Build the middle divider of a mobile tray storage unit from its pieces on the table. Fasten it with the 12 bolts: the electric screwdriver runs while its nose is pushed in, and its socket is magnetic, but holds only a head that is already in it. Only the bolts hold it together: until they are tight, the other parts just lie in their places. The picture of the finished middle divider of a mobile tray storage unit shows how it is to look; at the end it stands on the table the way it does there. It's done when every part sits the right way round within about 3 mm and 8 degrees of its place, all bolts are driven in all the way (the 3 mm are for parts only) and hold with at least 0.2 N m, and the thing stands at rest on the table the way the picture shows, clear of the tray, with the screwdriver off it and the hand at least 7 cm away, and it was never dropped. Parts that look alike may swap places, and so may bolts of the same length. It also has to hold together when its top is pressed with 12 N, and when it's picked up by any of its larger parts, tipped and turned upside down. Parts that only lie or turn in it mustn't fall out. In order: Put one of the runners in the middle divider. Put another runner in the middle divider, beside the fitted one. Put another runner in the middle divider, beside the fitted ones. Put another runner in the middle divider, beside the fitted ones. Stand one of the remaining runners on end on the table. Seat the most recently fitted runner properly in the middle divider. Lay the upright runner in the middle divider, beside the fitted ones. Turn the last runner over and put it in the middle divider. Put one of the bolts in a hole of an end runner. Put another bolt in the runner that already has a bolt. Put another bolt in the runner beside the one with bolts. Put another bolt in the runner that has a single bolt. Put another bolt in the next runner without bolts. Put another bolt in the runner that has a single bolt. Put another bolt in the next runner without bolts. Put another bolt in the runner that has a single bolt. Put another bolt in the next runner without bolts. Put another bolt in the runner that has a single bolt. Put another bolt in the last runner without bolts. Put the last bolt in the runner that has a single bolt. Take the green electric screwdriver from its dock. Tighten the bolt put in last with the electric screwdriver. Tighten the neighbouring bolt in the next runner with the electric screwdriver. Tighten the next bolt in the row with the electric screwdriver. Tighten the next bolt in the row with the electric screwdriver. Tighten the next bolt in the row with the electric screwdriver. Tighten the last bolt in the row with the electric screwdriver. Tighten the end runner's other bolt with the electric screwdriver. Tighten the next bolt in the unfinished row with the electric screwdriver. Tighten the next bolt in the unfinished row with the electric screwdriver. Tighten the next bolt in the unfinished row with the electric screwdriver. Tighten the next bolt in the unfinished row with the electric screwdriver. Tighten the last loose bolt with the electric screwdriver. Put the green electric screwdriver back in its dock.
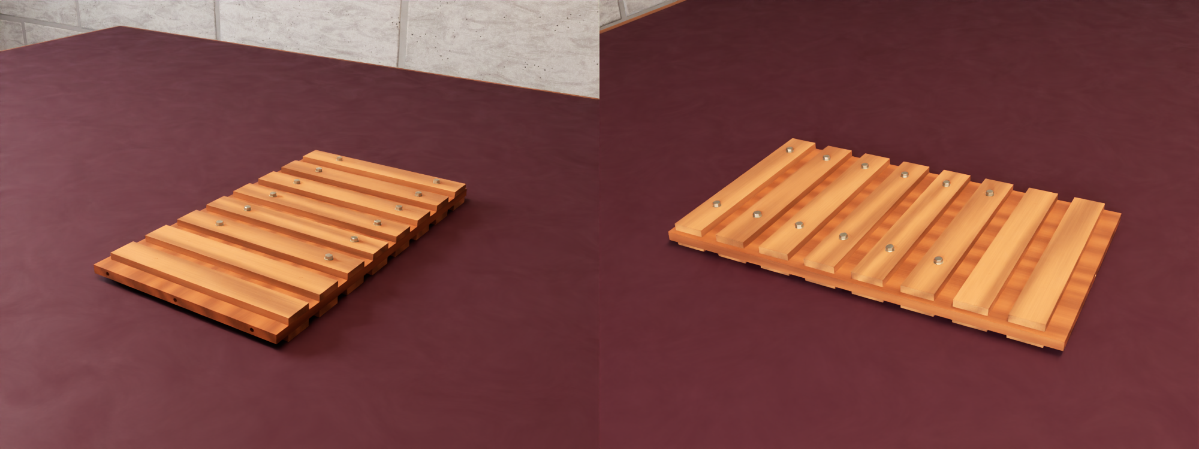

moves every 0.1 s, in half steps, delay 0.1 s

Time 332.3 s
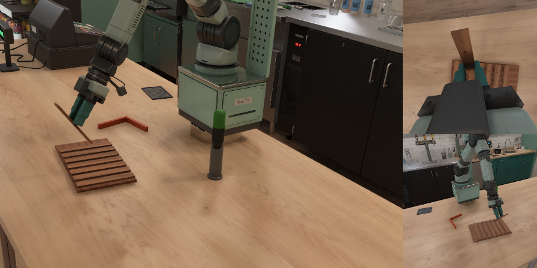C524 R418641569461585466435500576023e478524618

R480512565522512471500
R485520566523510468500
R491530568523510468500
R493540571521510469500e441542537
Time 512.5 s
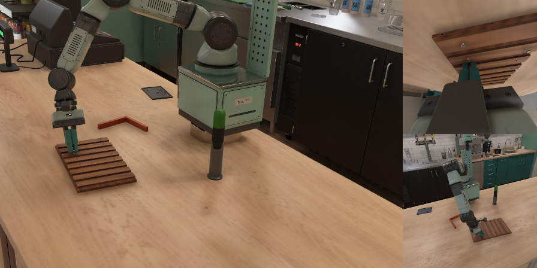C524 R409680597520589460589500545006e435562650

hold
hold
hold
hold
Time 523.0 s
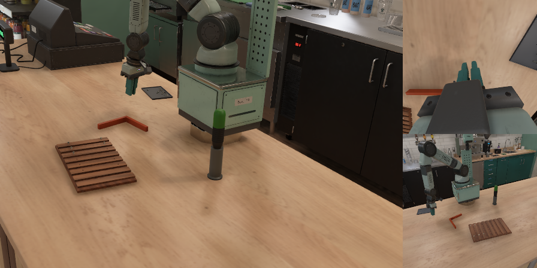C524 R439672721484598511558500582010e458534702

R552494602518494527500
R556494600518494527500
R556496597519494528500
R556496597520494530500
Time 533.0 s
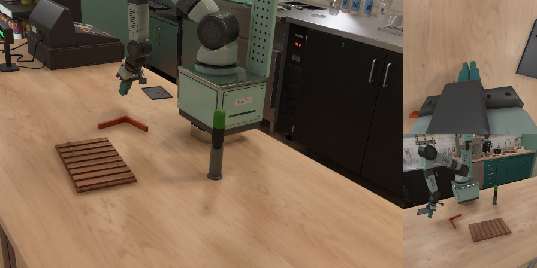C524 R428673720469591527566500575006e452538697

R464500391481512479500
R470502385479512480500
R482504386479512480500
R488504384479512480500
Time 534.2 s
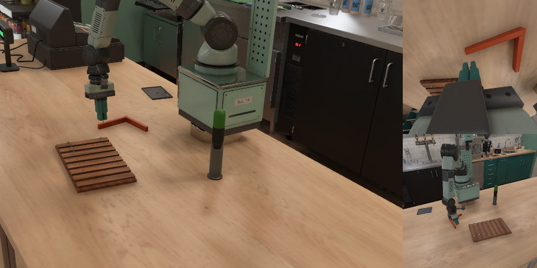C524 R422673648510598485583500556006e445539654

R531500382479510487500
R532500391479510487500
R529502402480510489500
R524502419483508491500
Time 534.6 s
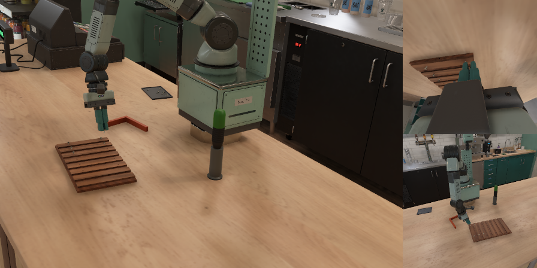C524 R428673625517594470587500549006e445542650

R517506442487506494500
R510508466492504498500
R504508484
hold
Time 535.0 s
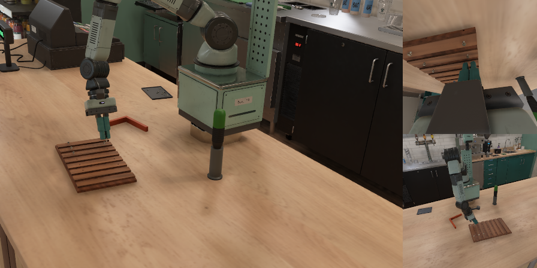C524 R432674612520590460589500545006e443545650

hold
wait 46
R502502499
R502504496
R503508494
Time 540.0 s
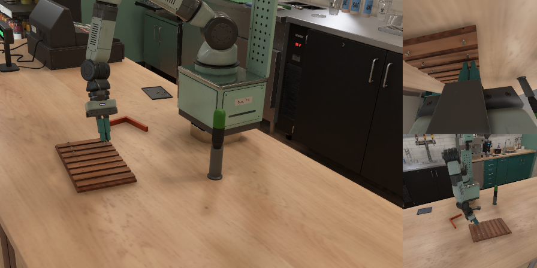C524 R432675611520590460589500545006e442545650

R502510492
R504512491
R502512492
R501512495
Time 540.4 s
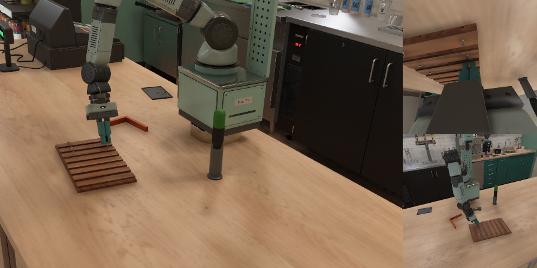C524 R433677609520590460589500545006e442547650

R501508497
R499506498
R497504499
hold
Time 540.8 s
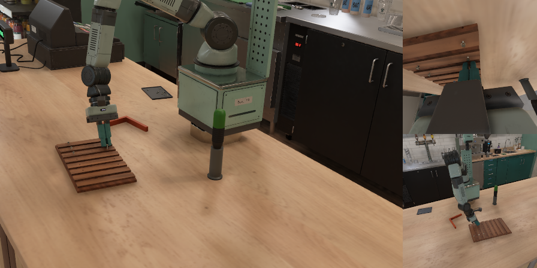C524 R433679609520590460589500545006e441549649

R500502500
R500502500500500500500
hold
hold
hold
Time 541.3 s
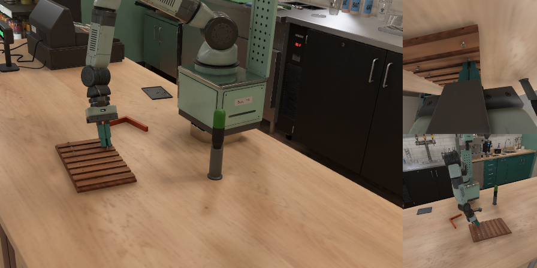C524 R433679609520589460589500545006e440549649

hold
hold
hold
hold
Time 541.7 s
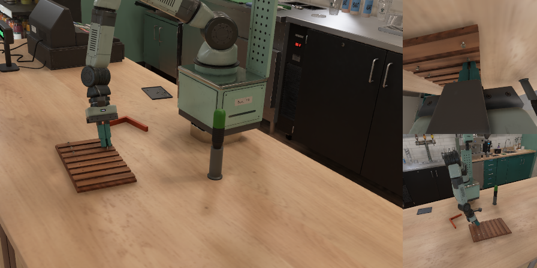C524 R433679609520589460589500545006e440549649

hold
R500502500
hold
hold
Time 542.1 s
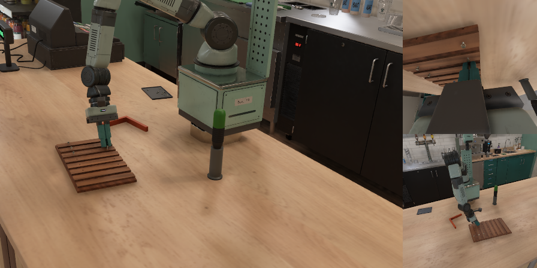C524 R433680609520589460589500545006e440549649

hold
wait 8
R500502500500500500514
R500502500500500500505
hold
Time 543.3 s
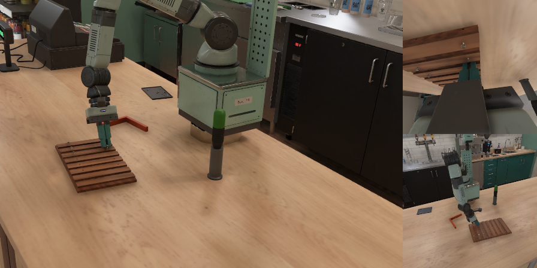C524 R433680609520589460589500545006e440550649

hold
hold
hold
hold
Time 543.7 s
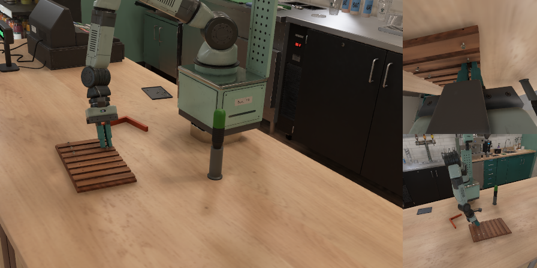C524 R433680609520589460589500545011e440550649

hold
hold
hold
hold
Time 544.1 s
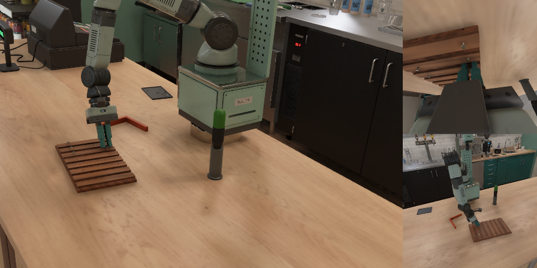C524 R433680609520589460589500545011e440550649

hold
hold
hold
hold
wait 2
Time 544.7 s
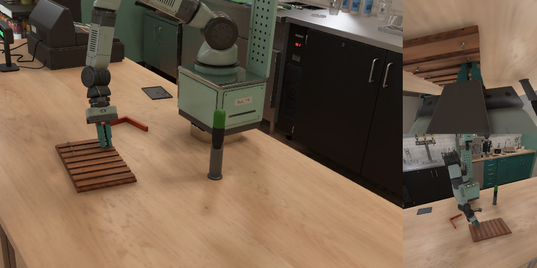C524 R433680609520589460589500545011e440550649

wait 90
R500496500
R498490501
R500484507
R502478515503502501500
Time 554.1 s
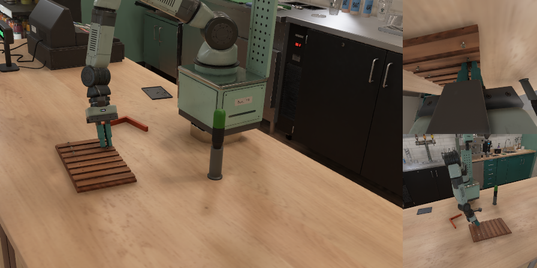C524 R433679609520589460589500545011e441549649

R503476533506504503500
R506476554512506505500
R507484579516510507500
R509494594519512510500
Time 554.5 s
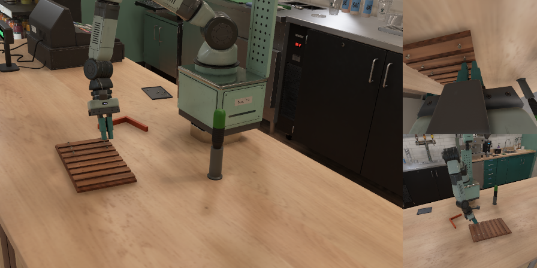C524 R434674616517591464590500543011e444543651

R510500608524512509500
R509500615526512508500
R509498615524512509500
R511498614524512509500
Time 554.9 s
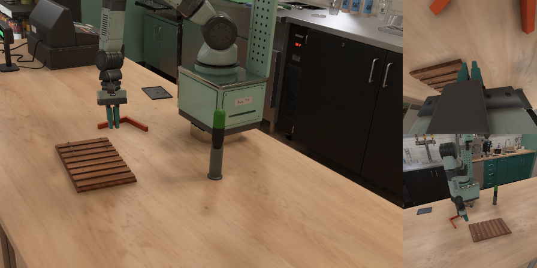C524 R435674637508597477594500535011e447537658

R514496615526514508500
R514496612526514505500
R514496612526512505500
R513498617526512505503
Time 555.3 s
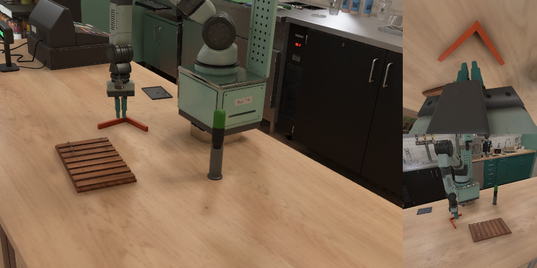C524 R438673660501600493597500526011e449533665

R513498617526512505500
R511498614525514504500
R513498613525514504497
R512498616527512503500
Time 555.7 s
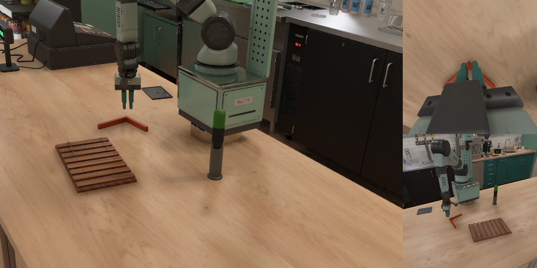C524 R440672684498599511599500517014e450533671

R514496615527512503500
R513496613527512503500
R514498615527514503500
R515498616527514503500
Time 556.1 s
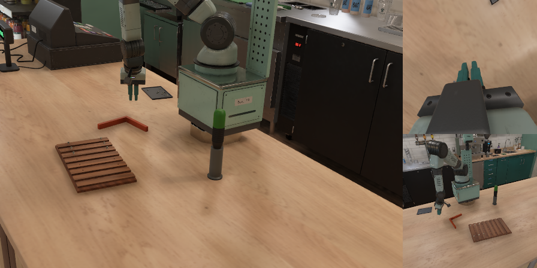C524 R443672707498596529600500508010e448535677

R515496614526512501500
R518496614525512499500
R516496615527512498500
R514496612528514500500
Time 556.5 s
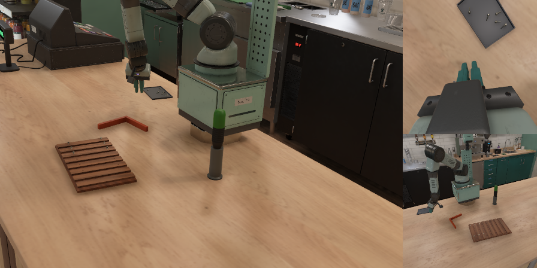C524 R446671731501589546600500499010e446540683

R514494612527514498500e482540524
R515494609525512499500
R514498596522510499500
R513504578520508498500
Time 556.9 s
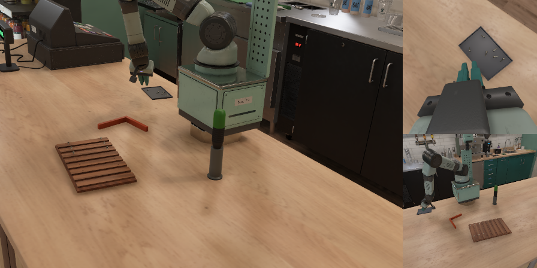C524 R449670754506579561599500490010e443548688

R507506552512506497500
R504508530506504499500
R499506514503502501500
hold
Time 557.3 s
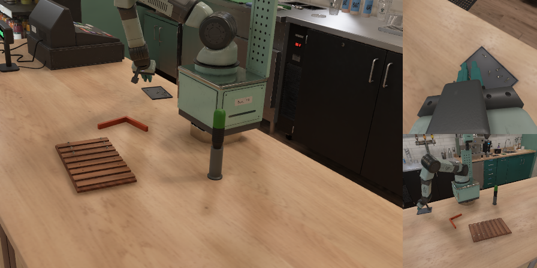C524 R451671766510573568599500485010e440555690

hold
hold
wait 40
R500502500502500499500
R501506502504498500500
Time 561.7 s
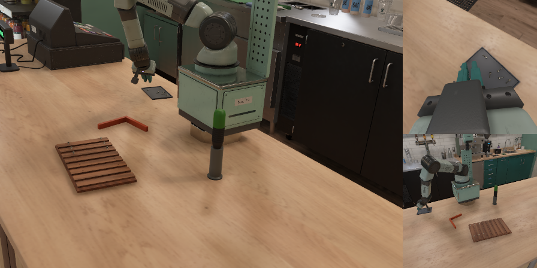C524 R451672767510572568599500485010e440556691

R499512503508496498500
R499522503512494497500
R498528501515492498500
R500530500515492498500
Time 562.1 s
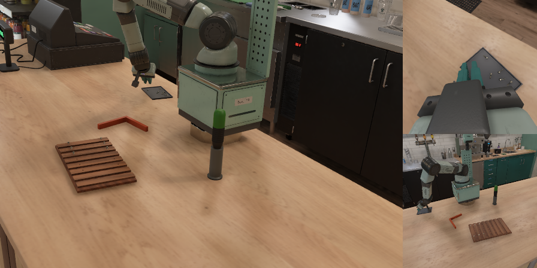C524 R451674767510568572599500487010e438560690

R501526502513492499500
R500520500
R503512501
R503508501
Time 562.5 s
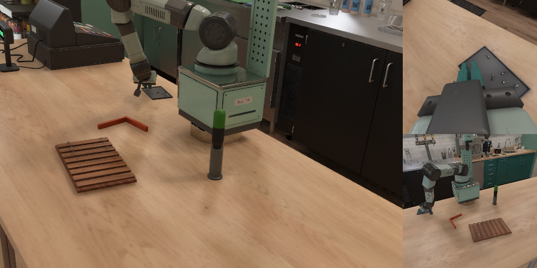C524 R451679768506562578600500492010e435568690

R501506502
R500506500
R500504500
R500504500
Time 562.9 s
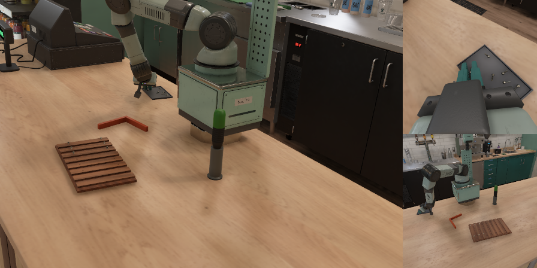C524 R452681768506562578600500492010e435570691

R500502500500500500490
R500502500
hold
hold
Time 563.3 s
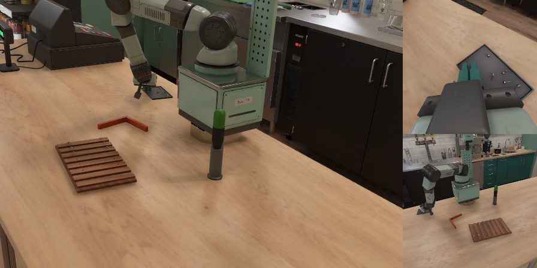C524 R452681768506562578600500492006e435570691

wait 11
R500498500
R500492500
R500486496
R497478488498498501500
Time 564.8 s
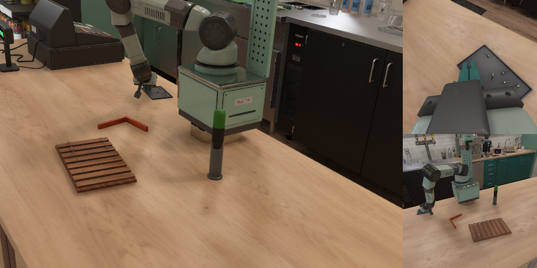C524 R452680768506562578600500492006e435570691

R492474475496498500500
R487474454490496499500
R481478432484494500500
R476482412480492502500
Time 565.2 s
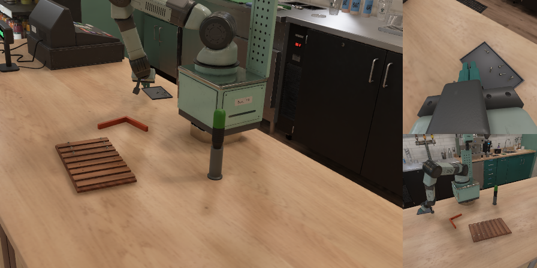C524 R450675760504566575600500494006e436563687

R474488399478492501500
R473492393475490501500
R474496392474490499500
R475496390474490499500
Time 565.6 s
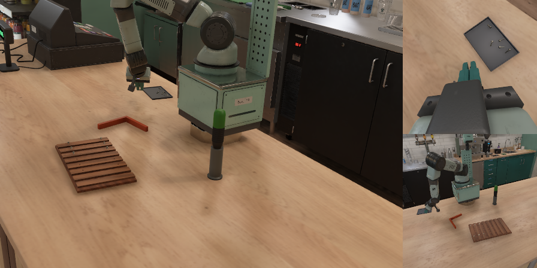C524 R444673740499577564600500501006e439551679

R474498388474490499500
R473498386474490499500
R471500387476490498500
R472502384475490496500
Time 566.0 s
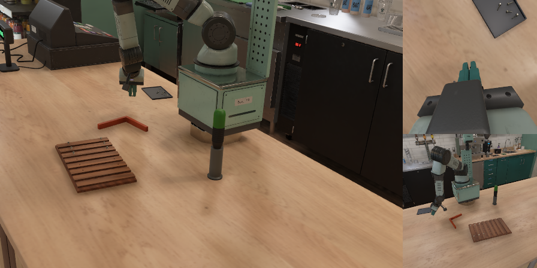C524 R439672717496587549600500508006e442543670

R474504383475490496500
R474504383473490497500
R475506385475490496500
R474504392475492496500
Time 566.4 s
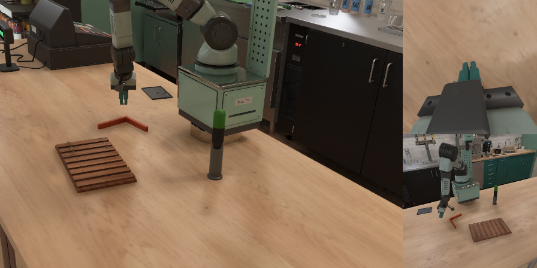C524 R434673693495594532599500515006e445539657

R474502392475490496500
R477500389474490495500
R477500389475490493500
R477500389475490493500
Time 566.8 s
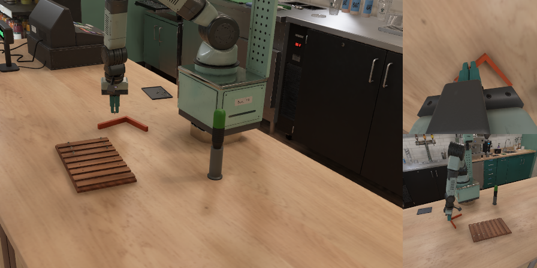C524 R429674670497599515598500522006e448538644

R475500390476490495500
R475500385475490493500
R474498383475490493500
R475498385474490492500
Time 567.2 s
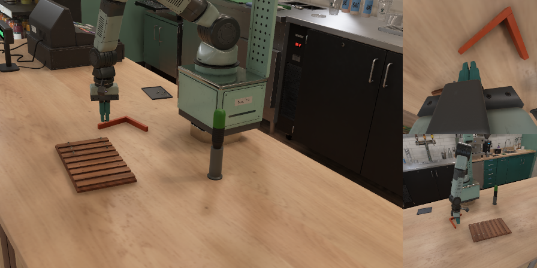C524 R424674647501600498596500529006e451539634

R476500387474490492500
R474502388476490491500
R475502390477490492500
R477502389477492492500
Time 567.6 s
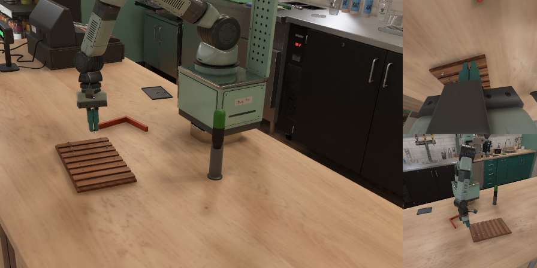C524 R419674624508598482593499536006e451543629

R481502391476492491500e490532483
R479502396476490491500
R480502405479490491500
R484504421483494494500
